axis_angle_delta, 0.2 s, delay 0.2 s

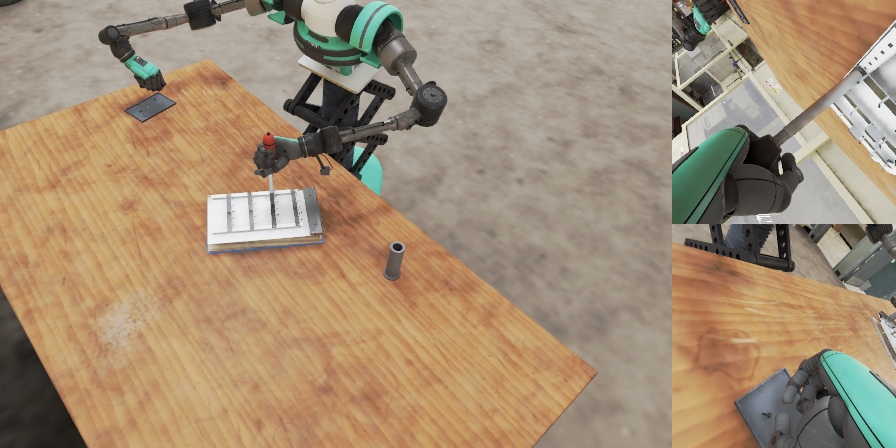R 545 -395 38, 3 1 -100, -46 89 0, 2, tips 17 34 106, 18 59 108, 6 43 74, -10 41 66, -21 39 60. L 694 266 164, 99 -1 -12, 2 99 15, 0, tips 35 -64 103, 20 -38 67, 5 -36 68, -9 -32 63, -22 -31 61. Base. Camera 1405 1048 1115, -55 -39 -74, -63 77 6

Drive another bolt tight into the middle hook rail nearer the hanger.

right position: 0.0 0.0 0.0; gripper: 0.2; thumb: 0.0 0.0 0.0; index: 0.0 0.0 0.0; middle: 0.0 0.0 0.0; ring: 0.0 0.0 0.0; little: 0.0 0.0 0.0
left position: 0.0 -0.1 2.3; rotation: 0.59 -0.75 -0.30 0.5; thumb: -0.1 -0.1 -0.1; index: 0.1 -0.8 -1.2; middle: 0.0 -1.0 -0.9; ring: -0.1 -0.9 -0.8; little: 0.1 -0.9 -1.2
base: 0.0 0.0 0.0
